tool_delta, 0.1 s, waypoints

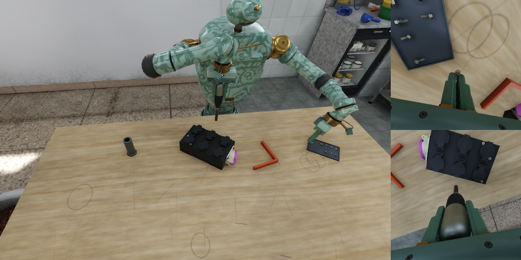R 105 512 705, 0 100 -1, -100 0 4, 34. L 570 731 641, -30 95 -4, -74 -27 -61, 3. Base. Camera 797, 0 72 69, 100 -1 0

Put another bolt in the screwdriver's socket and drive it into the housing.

R505474500501500500490 L492509502495496478501 B500500500
